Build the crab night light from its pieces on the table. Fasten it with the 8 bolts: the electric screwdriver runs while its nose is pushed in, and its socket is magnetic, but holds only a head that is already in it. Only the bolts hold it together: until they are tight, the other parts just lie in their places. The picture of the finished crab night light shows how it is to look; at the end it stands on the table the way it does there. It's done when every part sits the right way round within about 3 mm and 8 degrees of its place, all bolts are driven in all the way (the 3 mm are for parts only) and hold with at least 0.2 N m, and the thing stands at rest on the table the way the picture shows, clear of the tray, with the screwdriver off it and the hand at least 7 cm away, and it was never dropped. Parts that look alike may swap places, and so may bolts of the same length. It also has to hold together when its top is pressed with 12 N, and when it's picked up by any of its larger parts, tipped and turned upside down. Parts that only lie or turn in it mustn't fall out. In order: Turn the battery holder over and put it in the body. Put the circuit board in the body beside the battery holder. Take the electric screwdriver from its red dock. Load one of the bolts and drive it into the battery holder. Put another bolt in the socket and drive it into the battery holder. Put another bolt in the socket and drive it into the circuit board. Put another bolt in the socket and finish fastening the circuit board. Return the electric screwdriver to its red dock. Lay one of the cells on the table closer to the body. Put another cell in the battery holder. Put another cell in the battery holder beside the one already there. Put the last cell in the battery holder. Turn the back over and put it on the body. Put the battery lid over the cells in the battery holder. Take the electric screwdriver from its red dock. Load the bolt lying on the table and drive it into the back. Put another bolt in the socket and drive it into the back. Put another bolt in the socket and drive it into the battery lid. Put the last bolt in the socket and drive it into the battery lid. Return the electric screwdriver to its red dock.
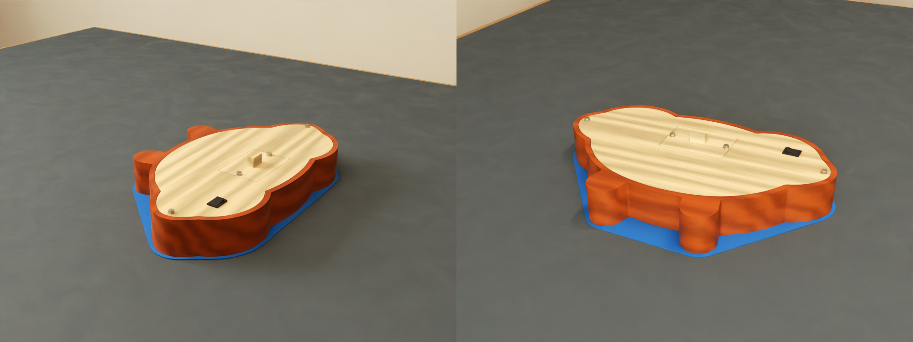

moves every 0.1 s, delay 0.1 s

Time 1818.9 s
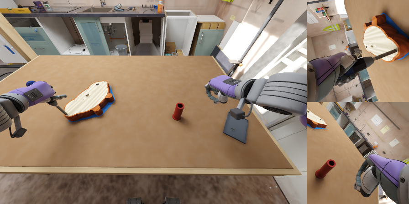C550 R556577324511595529462477590000t518540607i519552608m507545562r490543556e623535244 L380578332430538561434497425000t563403579i520470575m505472562r489473555e373528221 E500550

R473501501503483496500
R473499503504483496500i503485488
R473501502503483496500
R473500502503483496500 L499505500
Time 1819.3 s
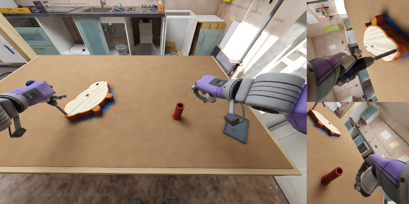C550 R544577324509593536439477576000t518540607i519552608m507545562r490543556e621537250 L380577332430538561434497425000t563403579i520470575m505472562r489473555e373528221 E500550

R473500503503483496500
R474501503503483496500
R474501502503483497500
R474500502503483496500 L500505499
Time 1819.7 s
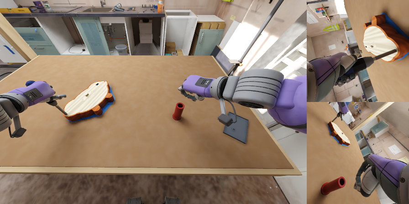C550 R532577325505591542420478556000t518540607i519552608m507545562r490543556e617540258 L380578332430538561434497425000t563403579i520470575m505472562r489473555e373528221 E500550

R474499502503483496500
R474500502503483496500 L500505500
R476500502503484496500
R476500502503483496500e489496517
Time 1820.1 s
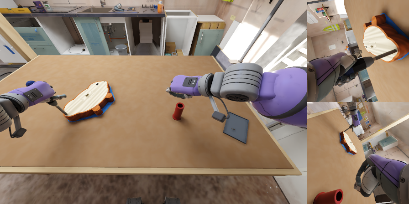C550 R521577326499588547408481533000t518540607i519552608m507545562r490543556e613541265 L380578332430538561434497425000t563403579i520470575m505472562r489473555e373528221 E500550

R477500502503483496500 Le500503502
R479500502503483496500 L500505500
R482500501503483496500 L500505499
R483499502503483497500t502514491e489492513 Lr500497496
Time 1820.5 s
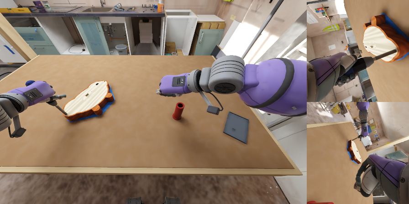C550 R511576327492586550401487507000t518540607i519552608m507545562r490543556e608540273 L380577332430538561434497425000t563403579i520470575m505472562r489473554e373528221 E500550

R482500502503483496500 Li501498493
R482500501503483496500 Lr500497496
R482501501503483496500
R482501501503483496500
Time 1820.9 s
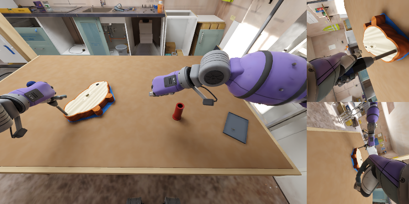C550 R503577327484585551402493481000t518540607i519552608m507545562r490543556e603538279 L380578332430538561434497425000t563403579i520470575m505472562r489473554e373528221 E500550

R483501502503484496500
R484501503503483496500
R483500503503483496500
R484499502503485496500
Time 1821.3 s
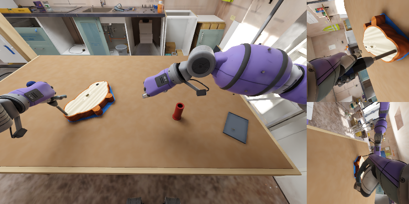C550 R496577328476584549410500457000t518540607i519552608m507545562r490543556e596538286 L380578332430538561434497425000t563403579i520470575m505472562r489473554e373528221 E500550

R486499502502487496500
R491500502502491497500e488496508
R494500501501494498500
L500505500
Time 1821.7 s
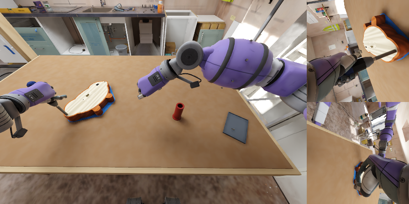C550 R491577328472583548418505443000t518540607i519552608m507545562r490543556e589538291 L380578332430538561434497425000t563403579i520470575m505472562r489473554e373528221 E500550

R499501501500499500500
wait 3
R500500500
hold
hold
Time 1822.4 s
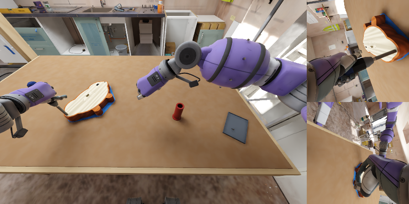C550 R490577328471583547420506440000t518540607i519552608m507545562r490543556e588538291 L380579332430538561434497425000t563403579i520470575m505472562r489473554e373528221 E500550

hold
hold
hold
hold
hold
Ri503484487
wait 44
L500503500
L500496500e500504498
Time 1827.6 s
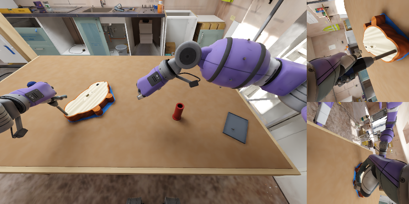C550 R490577328471583547420506440000t518540607i519552608m507545562r490543556e588538291 L380579332430538561434497425000t563403579i520470575m505472562r489473554e373528221 E500550

L502489500
L506482501
L513476504
L522477507499502498500
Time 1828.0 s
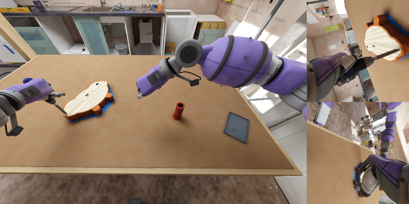C550 R490576328471583547420506440000t518540607i519552608m507545562r490543556e588537291 L381573332430537561434497425000t563403579i520470575m505472562r489473554e373528219 E500550

L530480511498505496500
L536485514497508493500
L539491516496510491500
R500500500 L540492517495510490500
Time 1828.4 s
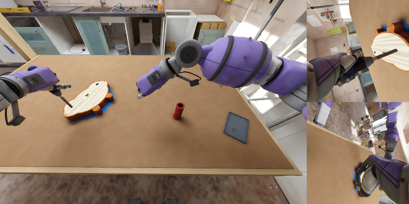C550 R490576328471583547420506440000t518540607i519552608m507545562r490543556e588537291 L393565336436543564429499430000t563403579i520470575m505472562r489473554e373528224 E500550

L541492518495511490500
L542492517495511490500e503499528
L541493517495511490500
L542493517495511490500
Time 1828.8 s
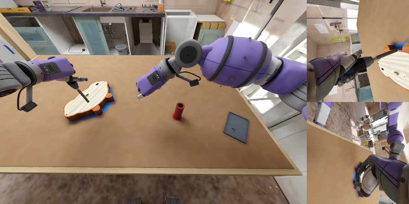C550 R490576328471583547420506440000t518540607i519552608m507545562r490543556e588537291 L412563344454555569419505442000t564403579i520470575m505472562r489473554e374528235 E500550

L541494516495511490500e507497529
Rt502514492 L540492515496511490500
L540492515496511490500
L540494516495511490500e511496530
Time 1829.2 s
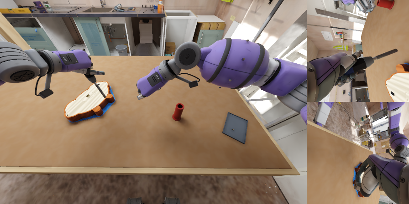C550 R490578328471583547420506440000t518540607i519552608m507545562r490543556e588538291 L428562351472564571412513454000t564403579i520470575m505472562r489473554e377529248 E500550

L539493517495511490500
L540493517495511490500
L540493517495511490500
L541493517495511490500
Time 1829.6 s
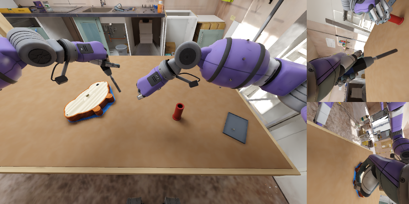C550 R490578328471583547420506440000t518540607i519552608m507545562r490543556e588538291 L448559359496572569408524469000t564403579i521470575m505472562r489473554e382527262 E500550

L541493517495511490500
L540494517495511490500
L537496515496510491500e524511528
L532498511497508492500
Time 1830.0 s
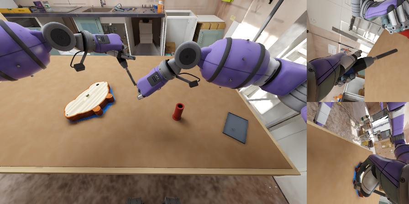C550 R490578328471583547420506441000t518540607i519552608m507545562r490543556e588538291 L467556367518576562408536482000t564403579i521470575m505472562r489473554e392530275 E500550

L524500506498506494500
L516505499
L511510494499501499500
L508511491
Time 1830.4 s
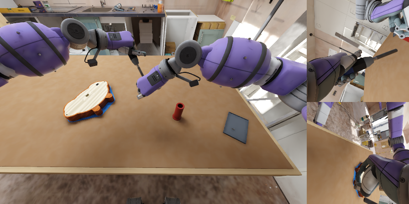C550 R490577328471583547420506440000t518540607i519552608m507545562r490543556e588537291 L478556370530576558411543489000t564403579i521470575m505472562r489473554e398533282 E500550

L506509492
hold
hold
hold
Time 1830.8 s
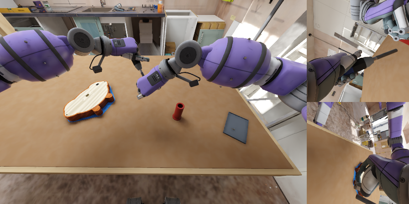C550 R490577328471583547420506440000t518540607i519552608m507545562r490543556e588538291 L481560367530576558411543489000t564403579i521470575m505472562r489473554e398534282 E500550

hold
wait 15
Ri504484486
hold
hold
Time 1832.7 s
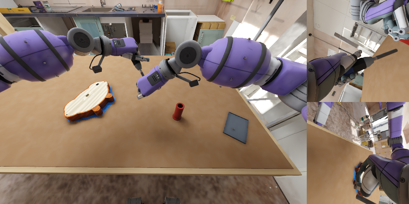C550 R490577328471583547420506440000t518540607i519552608m507545562r490543556e588538291 L481560367530576558411543489000t564403579i521470575m505472562r489473554e398534282 E500550

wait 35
R500500501
R503502505
R506504510t502513492
R507506515
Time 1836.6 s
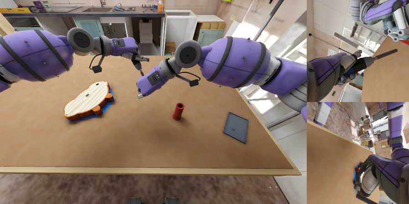C550 R490577329471583547420506440000t518540607i519552608m507545562r490543556e588538291 L481560367530576558411543489000t564403579i521470575m505472562r489473554e398534282 E500550

R507507516
R507506514
R506504511
R503501507
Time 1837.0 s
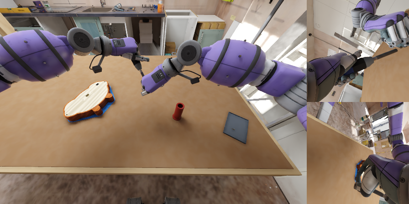C550 R493580335471583547420506440000t518540607i519552608m507545562r490543556e587540291 L481560367530576558411543489000t564403579i521470575m505472562r489473554e398534281 E500550

R500498503
R499497501
hold
hold
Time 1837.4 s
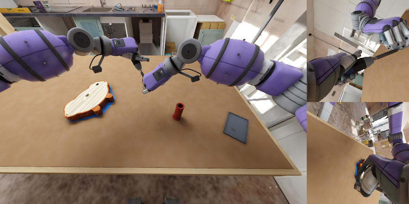C550 R494580337471583547420506440000t518540607i519552608m507545562r490543556e587540291 L481560367530576558411543489000t564403579i521470575m505472562r489473554e398534282 E500550

R500500500
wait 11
R499499500
hold
hold
R500499500
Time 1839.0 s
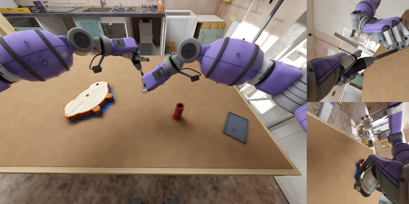C550 R494579337471583547420506440000t518540607i519552608m507545562r490543556e587540291 L481560367530576558411543489000t564403579i521470575m505472562r489473554e398534282 E500550

hold
R500500500t501513493
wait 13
R500499501
hold
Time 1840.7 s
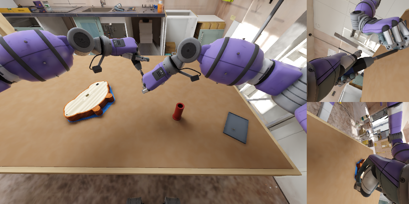C550 R494579337471583547420506440000t518540607i519552608m507545562r490543556e587540291 L481560367530576558411543489000t564403579i521470575m505472562r489473554e398534282 E500550

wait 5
R499499501i504483485
hold
R500499500
hold
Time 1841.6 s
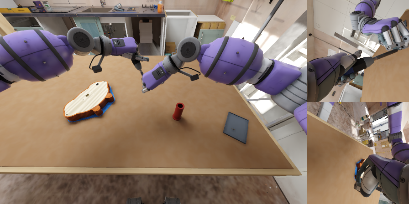C550 R494579338471583547420506440000t518540607i519552608m507545562r490543556e586540292 L481560367530576558411543489000t564403579i521470575m505472562r489473554e398534282 E500550

hold
R500500500
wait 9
R500500500501501499500
R499500500503504497500
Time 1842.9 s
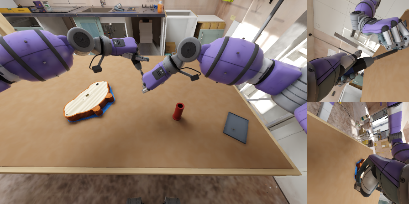C550 R494579338471583547420506440000t518540607i519552608m507545562r490543556e586540292 L481560367530576558411543489000t564403579i521470575m505472562r489473554e398534282 E500550

R498499499504507495500
R498499499505508494500
R498499499505508494500
R499500500505508494500
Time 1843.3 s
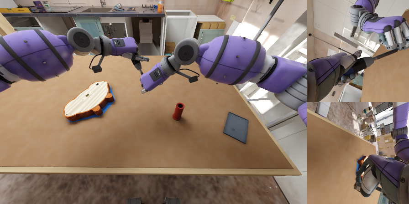C550 R494579338481582554416514448000t518540607i519551608m507545562r490543556e586537292 L481560367530576558411543489000t564403579i521470575m505472562r489473554e398534282 E500550

R499500500506509494500
R499500500506509494500
R499500500505508494500
R499500500505508493500
